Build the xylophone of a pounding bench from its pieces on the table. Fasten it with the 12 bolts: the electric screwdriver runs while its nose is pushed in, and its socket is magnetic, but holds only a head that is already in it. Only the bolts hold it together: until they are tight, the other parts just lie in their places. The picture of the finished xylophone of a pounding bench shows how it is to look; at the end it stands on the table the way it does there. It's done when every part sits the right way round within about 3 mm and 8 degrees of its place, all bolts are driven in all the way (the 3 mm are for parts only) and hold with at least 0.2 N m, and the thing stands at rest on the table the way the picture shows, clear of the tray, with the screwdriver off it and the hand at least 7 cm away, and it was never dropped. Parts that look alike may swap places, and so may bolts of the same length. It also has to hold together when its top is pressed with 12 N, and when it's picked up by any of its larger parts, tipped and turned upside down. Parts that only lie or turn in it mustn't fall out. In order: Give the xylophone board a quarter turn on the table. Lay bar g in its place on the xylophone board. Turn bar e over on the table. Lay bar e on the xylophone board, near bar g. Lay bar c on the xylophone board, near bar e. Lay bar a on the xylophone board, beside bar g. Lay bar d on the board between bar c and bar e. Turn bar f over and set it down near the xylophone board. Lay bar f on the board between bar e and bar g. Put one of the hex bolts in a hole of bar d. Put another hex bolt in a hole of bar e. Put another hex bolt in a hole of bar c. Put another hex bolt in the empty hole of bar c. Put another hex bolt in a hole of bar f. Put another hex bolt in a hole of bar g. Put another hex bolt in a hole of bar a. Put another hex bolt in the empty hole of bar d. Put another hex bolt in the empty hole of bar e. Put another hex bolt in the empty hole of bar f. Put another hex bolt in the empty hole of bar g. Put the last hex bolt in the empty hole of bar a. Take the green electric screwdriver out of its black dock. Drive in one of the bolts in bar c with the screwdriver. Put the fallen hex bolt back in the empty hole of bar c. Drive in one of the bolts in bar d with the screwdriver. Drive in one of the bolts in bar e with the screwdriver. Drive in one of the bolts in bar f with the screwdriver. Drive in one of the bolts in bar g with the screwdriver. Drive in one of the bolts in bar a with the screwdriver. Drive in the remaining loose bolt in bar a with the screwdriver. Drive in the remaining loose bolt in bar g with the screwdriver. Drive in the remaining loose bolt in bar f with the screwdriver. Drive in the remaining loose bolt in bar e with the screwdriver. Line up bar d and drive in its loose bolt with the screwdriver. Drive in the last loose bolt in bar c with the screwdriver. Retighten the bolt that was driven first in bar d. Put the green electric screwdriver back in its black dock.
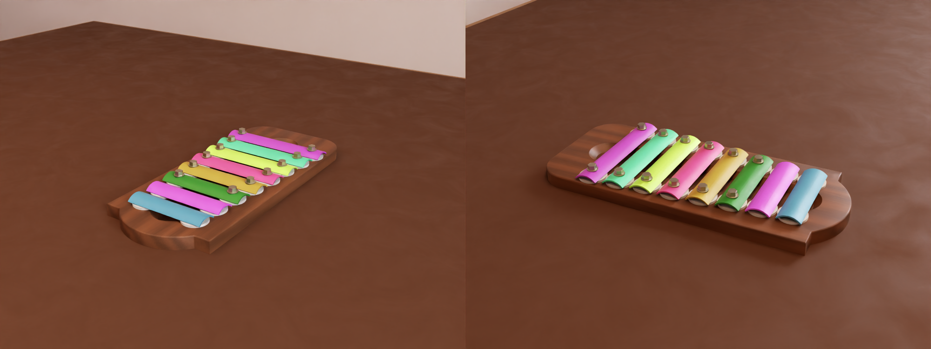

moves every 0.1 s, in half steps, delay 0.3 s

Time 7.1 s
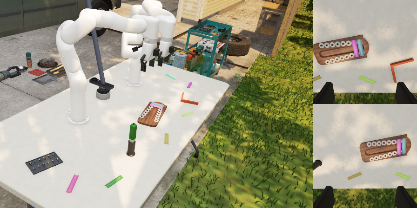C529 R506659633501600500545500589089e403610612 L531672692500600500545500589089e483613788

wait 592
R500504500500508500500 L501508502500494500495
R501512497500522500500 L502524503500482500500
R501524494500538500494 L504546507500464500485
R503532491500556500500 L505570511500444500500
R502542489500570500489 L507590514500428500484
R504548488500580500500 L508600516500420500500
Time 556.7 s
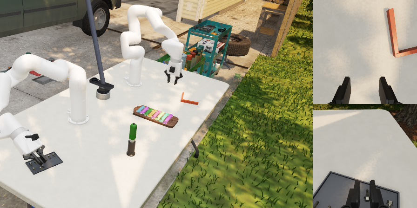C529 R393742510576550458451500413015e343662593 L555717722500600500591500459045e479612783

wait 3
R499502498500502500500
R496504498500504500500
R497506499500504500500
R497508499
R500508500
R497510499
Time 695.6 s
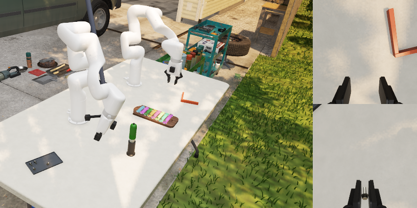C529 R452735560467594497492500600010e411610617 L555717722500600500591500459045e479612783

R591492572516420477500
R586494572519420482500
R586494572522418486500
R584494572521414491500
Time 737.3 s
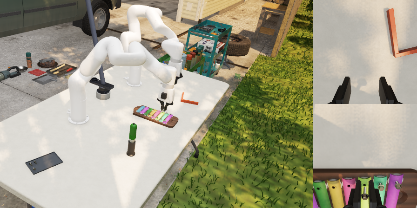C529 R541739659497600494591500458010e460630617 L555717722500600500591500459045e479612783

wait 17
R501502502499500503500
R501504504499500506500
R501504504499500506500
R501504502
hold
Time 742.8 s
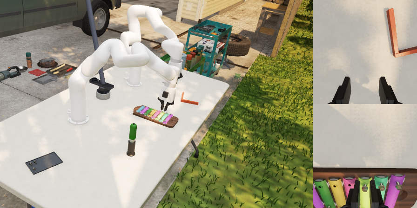C529 R541739660490598484591502458015e464633621 L555717722500600500591500459045e479612783

hold
hold
hold
hold
hold
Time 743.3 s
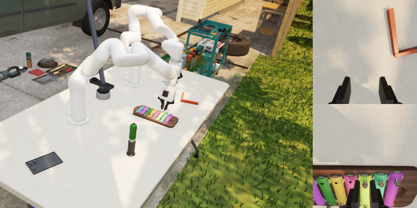C529 R541737660490598484591502458015e464633621 L555717722500600500591500459045e479612783

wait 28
R498500497
R487500484502504499500
R476498468506510498500
R461498444511518495500
R447498427513524491500
R436500415515526490500
R433498413517526489500
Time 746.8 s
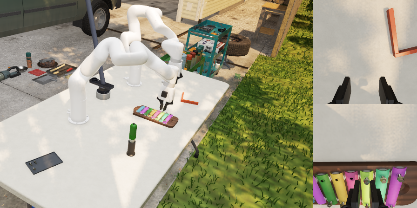C529 R539737657490598486589503455015e461630619 L555717722500600500591500459045e479612783

R435498409517528489500
R432500408514528488500
R432502408514528488500
R431500411513528487500
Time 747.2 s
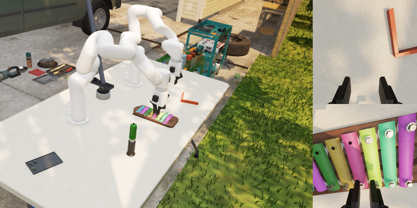C529 R527737641496600497580502440015e445619613 L555717722500600500591500459045e479612783

R434500407512528485500
R434502407512528485500
R434502407512528485500
R434500412509528484500
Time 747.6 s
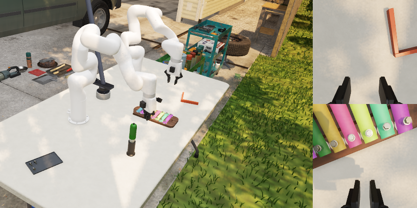C529 R513737622505600507566502425015e428612615 L555717722500600500591500459045e479612783

R436500411509528484500
R433502406508528483500
R434502407506528484500
R434500407506528484500
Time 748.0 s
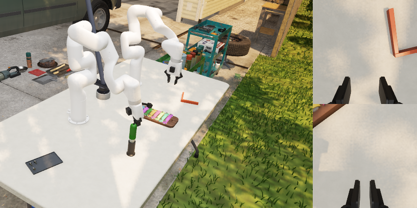C529 R499737602519597513551502414015e415610622 L555717722500600500591500459045e479612783

R432500408505528482500
R430500412503528483500
R425500416503528483500
R423498417502528482500
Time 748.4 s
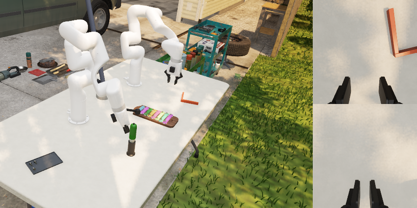C529 R484737582533593513532502405015e408610623 L555717722500600500591500459045e479612783

R417500425501528483500
R415498427499530481500
R409498428499530481500
R409498435498528482500
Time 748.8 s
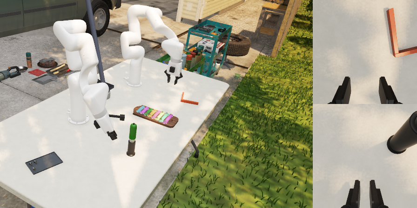C529 R468737564547588507512501401015e405610622 L555717722500600500591500459045e479612783

R406498438498528482500
R404498442498528482500
R400496444495528482500
R402498450496526483500
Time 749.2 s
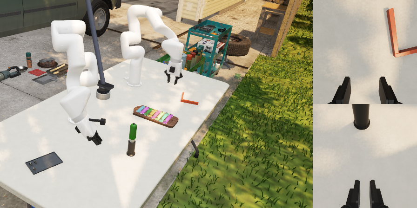C529 R450736550559581495491500400015e403610620 L555717722500600500591500459045e479612783

R398498448494528484500
R397498446493528483500
R402500450493526483500
R396500444492528484500
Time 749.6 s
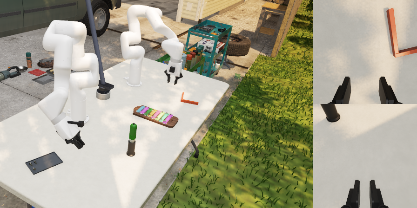C529 R429736538567572481472500404015e404610614 L555717722500600500591500459045e479612783

R400498447490526485500e495522420
R399498449490528485500
R405498455490526485500
R417502462491522487500
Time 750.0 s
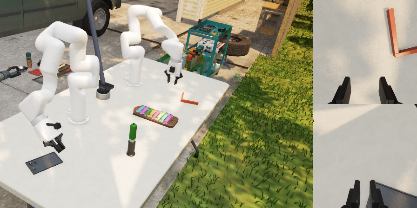C529 R407736527569563463453500412015e406612599 L555717722500600500591500459045e479612783

R438512472492516491500
R470524484495508496500
R488530493
R496526498499502498500
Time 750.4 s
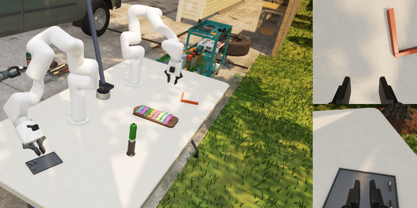C529 R387735517566553447438500422015e402619584 L555717722500600500591500459045e479612783

R503516501
hold
hold
hold
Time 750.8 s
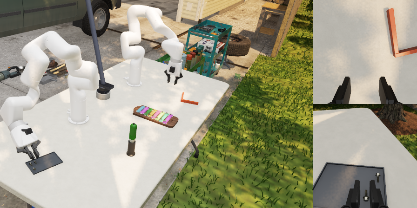C529 R383741515566550444435500424015e400624576 L555717722500600500591500459045e479612783

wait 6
R497502499
R497504499
R499506498
R501506497500502500500
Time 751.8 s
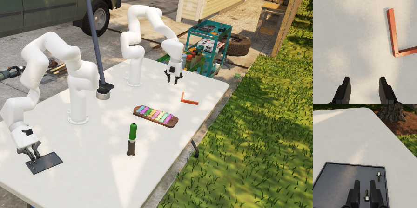C529 R383741515566550443435500424015e400624575 L555717722500600500591500459045e479612783

R499506498
R497506499
R500508500
R500508500
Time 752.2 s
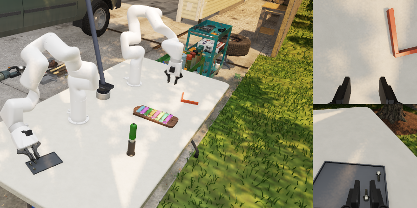C529 R383743515565550443434500424015e400625574 L555717722500600500591500459045e479612783

R500510500
R499508498
hold
hold
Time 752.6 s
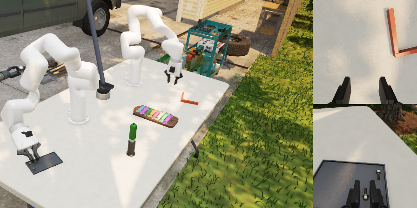C529 R383744515565550443434500425015e400626573 L555717722500600500591500459045e479612783

R500500500500500500493
hold
hold
hold
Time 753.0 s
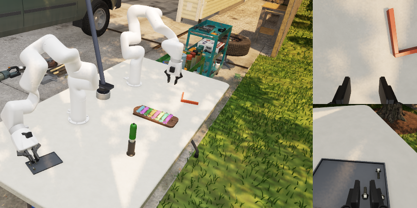C529 R382745515565550443434500425015e399627572 L555717722500600500591500459045e479612783

hold
R500500500500500500496
R500500500500500500504
hold
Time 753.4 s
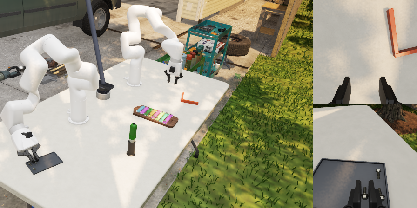C529 R382745515565550443434500425011e399627572 L555717722500600500591500459045e479612783

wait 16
R501486502
R501468502
R516458506502496503500
R538462518506488506500
R568468530507482507500
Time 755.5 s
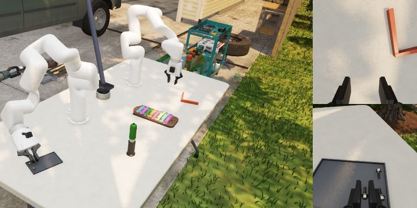C529 R383744515565550443434500425010e399626573 L555717722500600500591500459045e479612783

R586478539508478512500
R604486544509474513500
R603488542509474513500
R606488547510472515500
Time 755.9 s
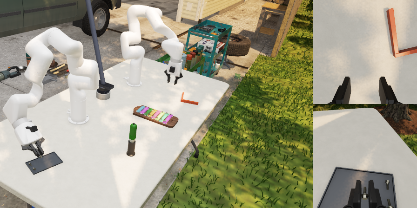C529 R390736518567553449439500421010e403618585 L555717722500600500591500459045e479612783

R603488550508472516500
R600488553506472516500
R599490559506472516500
R592492563506472516500
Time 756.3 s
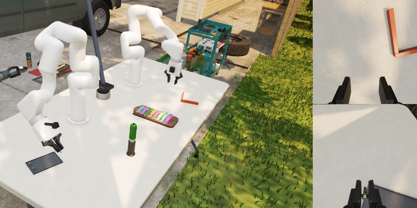C529 R412734528570563465455500411010e405611603 L555717722500600500591500459045e479612783

R591494565504472517500
R591494569504472517500
R588494571502472518500
R584494572501472516500
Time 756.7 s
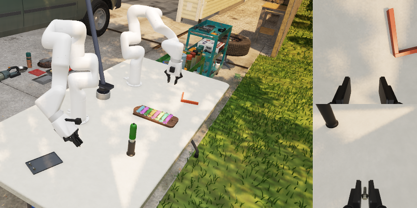C529 R432731539567572482474500403010e402610620 L555717722500600500591500459045e479612783

R584496576501470516500
R581498578501470516500
R579498580499472517500
R580498581498472516500
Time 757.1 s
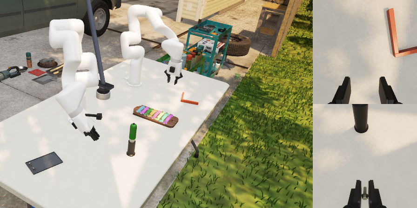C529 R451730554560580496494499400010e398612632 L555717722500600500591500459045e479612783

R580498581498470516500e507500503
R581498578497470517500
R579496575496472515500
R581498578496472515500
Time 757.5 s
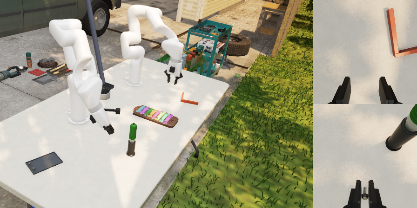C529 R468730571549587507515500401010e395613635 L555717722500600500591500459045e479612783

R578498578496472515500
R576500579493470514500
R575500580493472514500
R574500586491470516500
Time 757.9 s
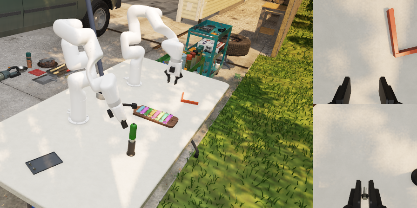C529 R485729587536592513535500406010e400612633 L555717722500600500591500459045e479612783

R569500586490472514500
R567502590491472511500
R565504591491472511500
R562506591489472512500
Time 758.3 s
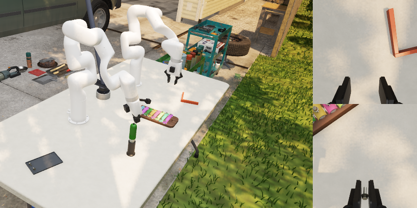C529 R501729604522596514554500416010e410610627 L555717722500600500591500459045e479612783

R560506597489472512500
R555506598488474511500
R550508594487474509500
R547510596487474509500
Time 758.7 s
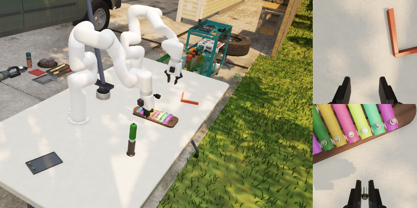C529 R515730623511599510570500429010e423611619 L555717722500600500591500459045e479612783

R544510596488474508500
R541510591488476508500
R537510581487478506500
R527512554491484504500
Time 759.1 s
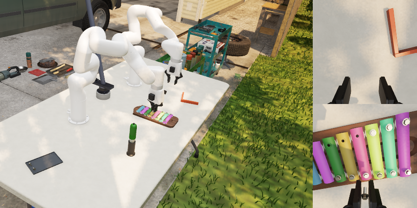C529 R526732644502600502583500443010e440617612 L555717722500600500591500459045e479612783

R515518531496492501500
R507524507
R502522503
R500516500500498500500
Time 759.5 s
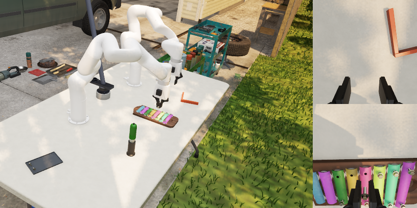C529 R533734661497600494590500457010e455625615 L555717722500600500591500459045e479612783

hold
hold
hold
hold
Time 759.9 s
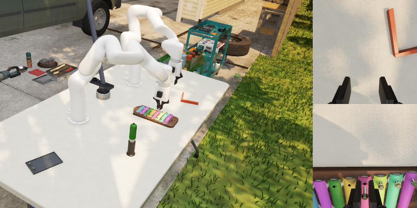C529 R534739662497600494591500458010e458627615 L555717722500600500591500459045e479612783

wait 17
R499502503
R499504503499500503500
R502506503501500504500
R503504501
R502502499
